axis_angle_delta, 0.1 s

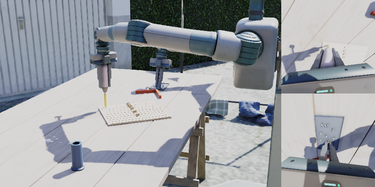R 619 -328 18, 2 31 -95, -100 5 0, 8. L 762 114 129, 0 0 -100, -62 -78 0, 35. Base. Camera -41 1696 618, 34 -89 -29, -94 -35 -2

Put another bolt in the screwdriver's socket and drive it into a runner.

right position: 0.0 0.0 -0.1; rotation: -0.68 0.73 0.07 0.2; gripper: 0.9
left position: 0.1 -0.1 -0.5; rotation: -0.95 0.25 -0.17 0.3; gripper: 0.0
base: 0.0 0.0 0.0
